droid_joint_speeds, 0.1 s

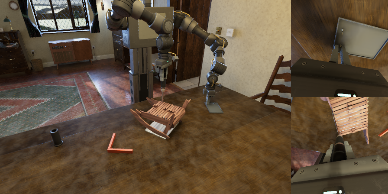R joints 108 9 -120 108 -59 8 -23, 473 -86 293, 1 0 -100, 50 -87 0, 31. L joints 55 39 -91 81 -61 -22 8, 462 320 15, 0 0 -100, 89 -46 0, 9. Torso joints 868. Base. Camera 1287 -552 657, -81 34 -47, 40 92 -2

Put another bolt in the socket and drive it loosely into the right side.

[0.00, 0.00, 0.00, 0.00, 0.00, 0.00, 0.00, 1.00, 0.00, 0.00, 0.00, 0.00, 0.00, 0.00, 0.00, 0.91, 0.000, 0.000, 0.000, 0.00]
